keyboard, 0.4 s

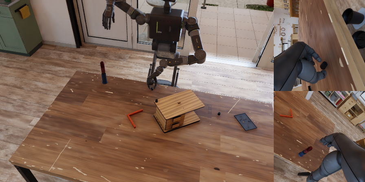R -210 820 1639, 0 100 0, -26 0 -97, 96, tips 15 -12 123, 21 106 124, 4 106 125, -13 107 122, -28 104 102. L 119 1283 1406, 4 77 -63, 100 0 6, 15, tips 15 -26 124, 15 -68 126, 6 -44 74, -10 -40 66, -22 -39 59. Base. Camera 2065, -1 69 73, 100 1 0

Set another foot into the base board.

L> f3
